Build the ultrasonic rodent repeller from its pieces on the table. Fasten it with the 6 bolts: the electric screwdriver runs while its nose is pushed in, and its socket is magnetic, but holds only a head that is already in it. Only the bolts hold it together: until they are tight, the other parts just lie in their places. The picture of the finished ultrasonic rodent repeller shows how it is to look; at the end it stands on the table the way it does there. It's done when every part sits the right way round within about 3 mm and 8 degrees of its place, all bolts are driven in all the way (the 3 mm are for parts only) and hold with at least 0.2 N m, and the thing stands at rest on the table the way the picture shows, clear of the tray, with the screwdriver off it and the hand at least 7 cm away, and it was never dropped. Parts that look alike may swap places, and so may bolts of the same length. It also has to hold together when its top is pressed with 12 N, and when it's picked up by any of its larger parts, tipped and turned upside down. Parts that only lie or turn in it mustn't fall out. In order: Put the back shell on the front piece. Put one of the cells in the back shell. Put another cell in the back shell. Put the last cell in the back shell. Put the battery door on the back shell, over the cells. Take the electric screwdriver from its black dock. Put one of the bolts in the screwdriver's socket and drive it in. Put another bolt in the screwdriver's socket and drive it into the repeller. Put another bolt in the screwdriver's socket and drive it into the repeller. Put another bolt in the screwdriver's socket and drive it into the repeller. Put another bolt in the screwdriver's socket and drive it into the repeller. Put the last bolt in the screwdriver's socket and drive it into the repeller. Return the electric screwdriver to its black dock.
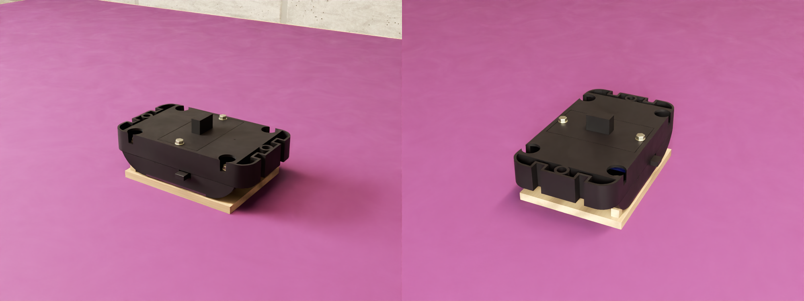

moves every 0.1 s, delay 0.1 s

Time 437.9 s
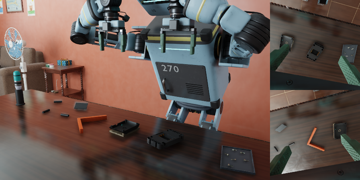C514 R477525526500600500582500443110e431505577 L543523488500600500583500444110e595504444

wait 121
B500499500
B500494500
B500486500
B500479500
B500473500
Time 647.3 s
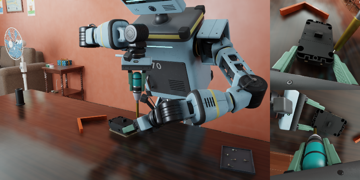C514 R504559482501600501401501516036e450509536 L498595476437550560569501572075e606555464

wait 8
R500500500
R500502500
R500503500
R499503500
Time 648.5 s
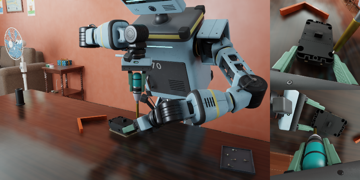C514 R504560482501600501401501516036e450510536 L498595476437550560569501572075e606555464

R499504500
R500504500
R501504500
R501503500
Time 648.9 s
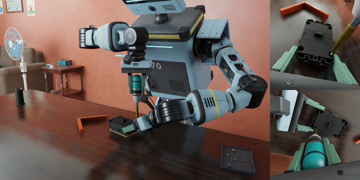C514 R503562482501600501401500516036e450511536 L498595476437550560569501572075e606555464

R500503501
R500503500
R500503500
R500503500
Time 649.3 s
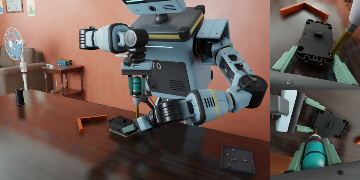C514 R504564482501600501401501516036e450512536 L498595476437550560569500572075e606555464

R499503500
R500499500
R500499500
hold
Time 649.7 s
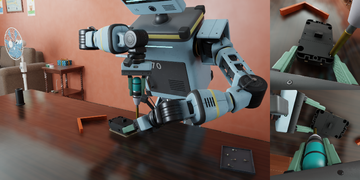C514 R504564482501600501401501516036e449512536 L498595476437550560569501572075e606555464

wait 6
R499500500
hold
R498501501501500501500
hold
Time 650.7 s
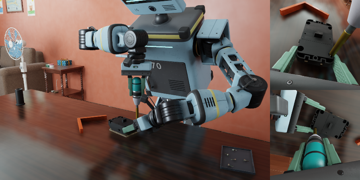C514 R503564482501600501401501516036e449512536 L498595476437550560569501572075e606555464

R499500500
R499499500500500500500
hold
R500500500
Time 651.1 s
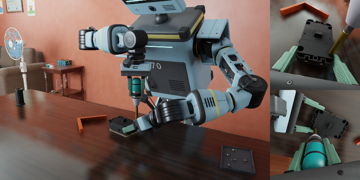C514 R503565482501600502401501516036e449512536 L498595476437550560569500572075e606555464

R501500500
R501500500
R501500500
hold
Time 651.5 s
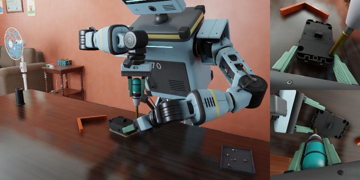C514 R503565482501600502401500516036e449512536 L498595476437550560569501572075e606555464

hold
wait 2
Re500506500
hold
R500502500
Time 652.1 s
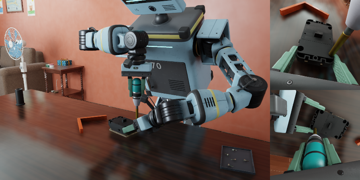C514 R503565482500600502401500516036e450513536 L498595476437550560569501572075e606555464

R500504500
R500505500
R500505501
R500505501
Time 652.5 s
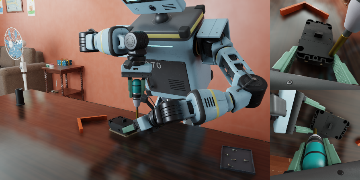C514 R503566482500600502401500516036e450515536 L498595476437550560569501572075e606555464

R500504500
R500504500
hold
R500504501
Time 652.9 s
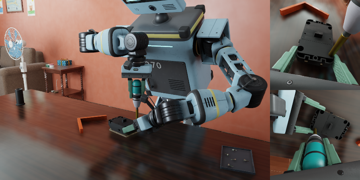C514 R503567482500600501401500516036e450515536 L498595476437550560569501572075e606555464

R500505500
hold
R500504500
hold
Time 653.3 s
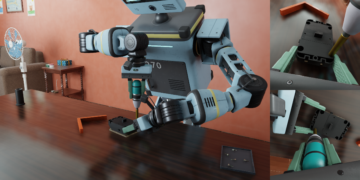C514 R503567482500600502401500516036e450515536 L498595476437550560569501572075e606555464

hold
R500504501
R500505501
hold
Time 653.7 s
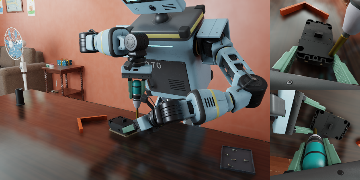C514 R503567482500600501401500515036e450515536 L498595476437550560569501572075e606555464

R500504500
R500504500
hold
R500505500
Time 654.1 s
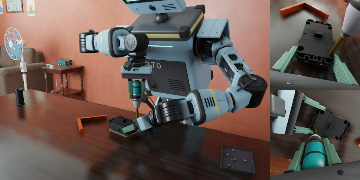C514 R503567482500600501401500515036e450515536 L498595476437550560569501572075e606555464

hold
hold
hold
hold
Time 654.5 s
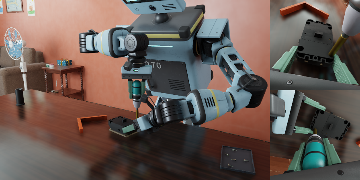C514 R503567482500600502401500515036e450515536 L498595476437550560569501572075e606555464

R500505501
hold
hold
hold
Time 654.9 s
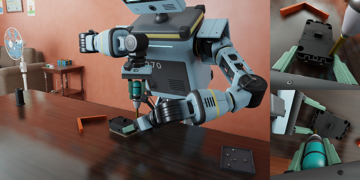C514 R503568482500600501401500515036e450515536 L498595476437550560569501572075e606555464

hold
hold
R500505500
hold
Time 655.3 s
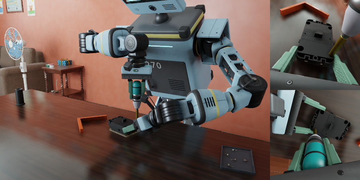C514 R503568482500600501401500515036e450516536 L498595476437550560569501572075e606555464

hold
hold
hold
hold
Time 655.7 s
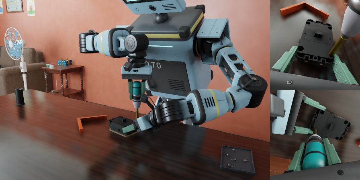C514 R503568482500600501401500515036e450516536 L498595476437550560569501572075e606555464

R500505500
hold
hold
hold
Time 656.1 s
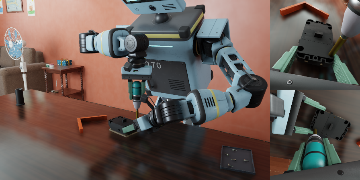C514 R503568482500600502401500515036e450516536 L498595476437550560569501572075e606555464

R500505501
hold
hold
hold
